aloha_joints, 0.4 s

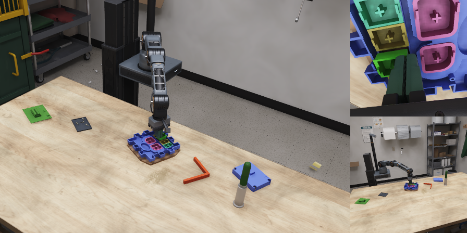R joints 52 76 33 0 71 -27, 454 -506 822, -1 0 -100, -42 -91 0, 1. Torso joints 480. Base. Camera 1252 -1846 1964, -39 74 -55, 85 51 8
[0.908, 1.326, 0.577, -0.008, 1.247, -0.475, 0.01, 0.480, 0.000, 0.000, 0.000]

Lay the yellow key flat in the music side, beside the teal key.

[0.908, 1.337, 0.569, -0.008, 1.243, -0.475, 0.00, 0.480, 0.000, 0.000, 0.000]
